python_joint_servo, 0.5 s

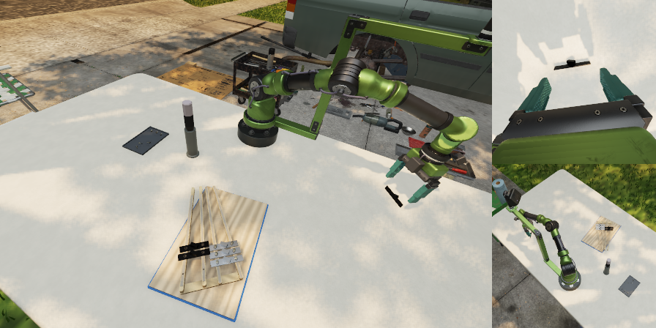R joints -63 60 45 61 -70 93 127, 65 541 65, 6 -7 -100, 77 64 0, 94. Camera 721 275 562, -66 -29 -69, -47 88 8
arm.servo_j([-1.104, 1.051, 0.794, 1.068, -1.226, 1.620, 2.214])
arm.gripper.move(0.094)

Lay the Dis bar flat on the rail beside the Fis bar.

arm.servo_j([-1.115, 1.173, 0.929, 0.986, -1.410, 1.685, 2.272])
